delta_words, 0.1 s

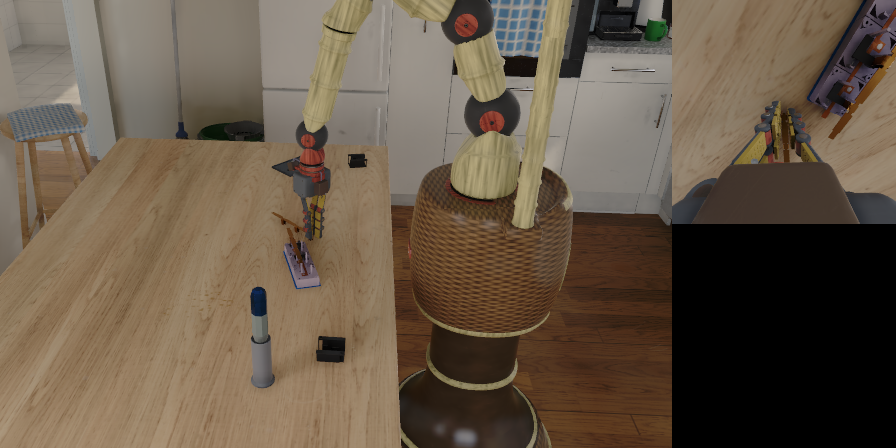R -53 912 1575, 0 100 0, -74 0 -68, 10. Base. Camera 944, 1 49 87, 100 -1 0

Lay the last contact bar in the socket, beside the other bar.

R up 2 tipaway 0 close 10
